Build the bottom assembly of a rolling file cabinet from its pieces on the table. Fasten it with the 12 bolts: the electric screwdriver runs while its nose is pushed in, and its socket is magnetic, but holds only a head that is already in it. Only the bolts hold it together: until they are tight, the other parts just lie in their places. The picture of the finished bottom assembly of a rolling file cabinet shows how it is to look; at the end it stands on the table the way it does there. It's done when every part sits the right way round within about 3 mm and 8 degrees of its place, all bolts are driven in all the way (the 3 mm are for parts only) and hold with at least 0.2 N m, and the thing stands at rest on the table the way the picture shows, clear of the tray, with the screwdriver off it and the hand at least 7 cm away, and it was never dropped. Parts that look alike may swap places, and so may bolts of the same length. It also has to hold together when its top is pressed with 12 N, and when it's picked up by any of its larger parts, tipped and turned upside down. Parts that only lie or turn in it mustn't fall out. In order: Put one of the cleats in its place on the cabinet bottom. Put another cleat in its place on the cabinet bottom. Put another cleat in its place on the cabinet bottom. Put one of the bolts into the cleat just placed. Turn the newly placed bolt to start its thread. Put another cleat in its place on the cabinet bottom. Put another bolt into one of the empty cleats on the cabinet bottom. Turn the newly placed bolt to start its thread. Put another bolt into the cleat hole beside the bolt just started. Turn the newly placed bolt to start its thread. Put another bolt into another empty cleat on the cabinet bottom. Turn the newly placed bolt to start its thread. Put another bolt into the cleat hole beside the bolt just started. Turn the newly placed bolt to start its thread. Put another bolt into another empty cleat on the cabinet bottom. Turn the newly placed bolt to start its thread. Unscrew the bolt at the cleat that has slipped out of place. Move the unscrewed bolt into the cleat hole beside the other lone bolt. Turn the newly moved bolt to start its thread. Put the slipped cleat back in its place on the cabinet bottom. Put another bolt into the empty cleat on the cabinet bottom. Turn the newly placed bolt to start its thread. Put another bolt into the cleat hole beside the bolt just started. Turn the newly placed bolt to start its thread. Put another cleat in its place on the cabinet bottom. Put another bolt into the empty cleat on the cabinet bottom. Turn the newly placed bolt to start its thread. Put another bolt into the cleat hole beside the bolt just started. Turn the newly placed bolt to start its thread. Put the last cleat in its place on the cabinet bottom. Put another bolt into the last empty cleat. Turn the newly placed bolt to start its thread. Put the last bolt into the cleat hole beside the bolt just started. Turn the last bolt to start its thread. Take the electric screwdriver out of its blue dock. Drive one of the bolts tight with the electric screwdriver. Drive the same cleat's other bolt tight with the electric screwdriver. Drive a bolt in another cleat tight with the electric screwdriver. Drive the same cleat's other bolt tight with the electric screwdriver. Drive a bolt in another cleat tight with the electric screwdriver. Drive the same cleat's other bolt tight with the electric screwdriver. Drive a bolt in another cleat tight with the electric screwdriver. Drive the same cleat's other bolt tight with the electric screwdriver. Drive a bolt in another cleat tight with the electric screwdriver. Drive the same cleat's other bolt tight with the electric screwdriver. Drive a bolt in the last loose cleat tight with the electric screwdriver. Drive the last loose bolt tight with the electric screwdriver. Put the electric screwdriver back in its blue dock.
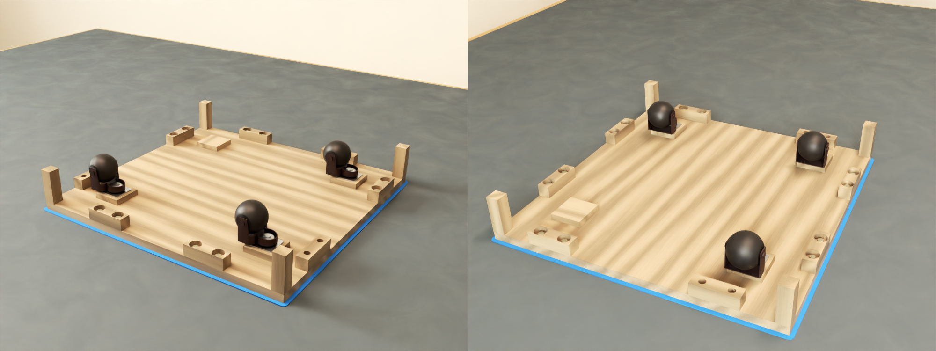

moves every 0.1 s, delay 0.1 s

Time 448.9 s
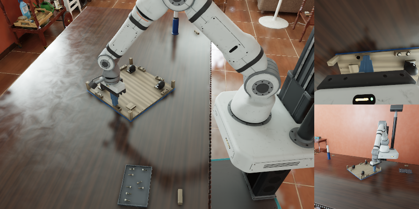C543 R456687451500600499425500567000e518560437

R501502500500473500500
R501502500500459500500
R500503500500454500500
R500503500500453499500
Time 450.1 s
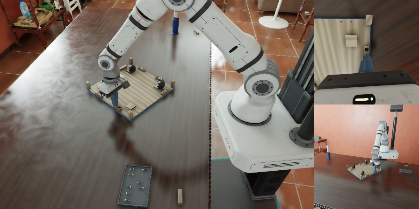C543 R455687451500600500445500417000e518560437

R500502499500488500500
R500502499500488500500
R500502500500493500500
hold
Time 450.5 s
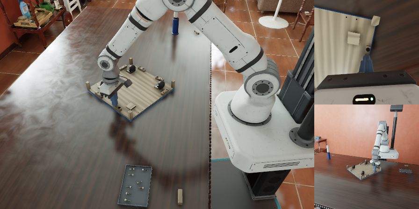C543 R454687451500600501457500410000e518560437

hold
hold
hold
hold
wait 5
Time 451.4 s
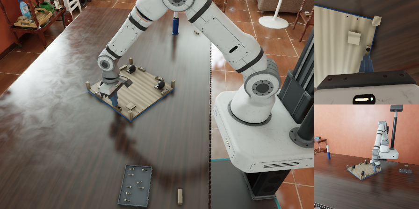C543 R455687451500600500458500409000e518560437

hold
hold
hold
hold
hold
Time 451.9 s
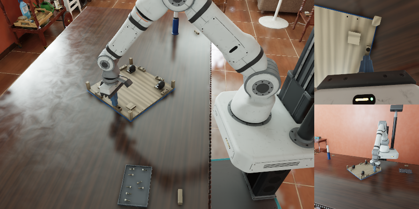C543 R455687451500600500458500409000e518560437

hold
R501502499500514500500
R501502500500535500500
R501502500500548500500
R500502500500552500500
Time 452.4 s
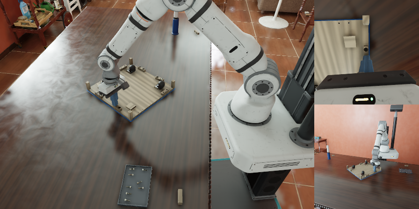C543 R455687451500600500425500434000e518560437

R500502500500553500500
R500502500500554499500
R500502500499554499500
R500502500500553500500
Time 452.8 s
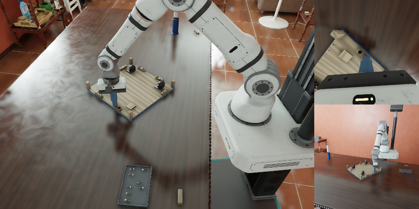C543 R455687451500600500400500496000e518560437

R500502500500553500500
R500502499500554500500
R500502500500554500500
R500502500500553500500
